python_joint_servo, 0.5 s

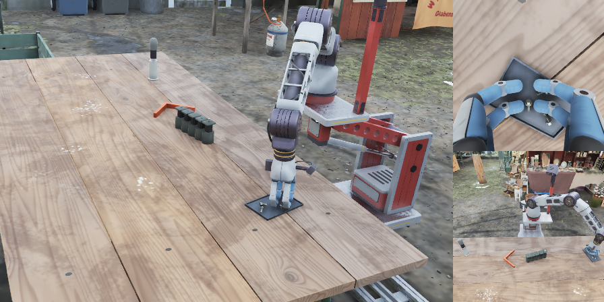R joints -47 62 67 6 51 -5, 765 530 766, -7 6 -100, 68 73 0, 15, tips 18 -16 131, 18 16 131, -18 16 131, -18 -15 130. Torso joints 380. Base. Camera 1531 1578 1544, -43 -79 -44, -89 44 7
arm.servo_j([-0.814, 1.086, 1.166, 0.109, 0.895, -0.081])
arm.gripper.move(0.015)
arm.move_thumb(0.018, -0.016, 0.131)
arm.move_index(0.018, 0.016, 0.131)
arm.move_middle(-0.018, 0.016, 0.131)
arm.move_ring(-0.018, -0.015, 0.130)
torso.move(0.380)
base.move(0.000, 0.000, 0.000)

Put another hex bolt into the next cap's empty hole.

arm.servo_j([-0.815, 1.084, 1.171, 0.109, 0.892, -0.080])
arm.gripper.move(0.003)
arm.move_thumb(0.018, -0.009, 0.131)
arm.move_index(0.018, 0.008, 0.131)
arm.move_middle(-0.018, 0.008, 0.131)
arm.move_ring(-0.018, -0.009, 0.130)
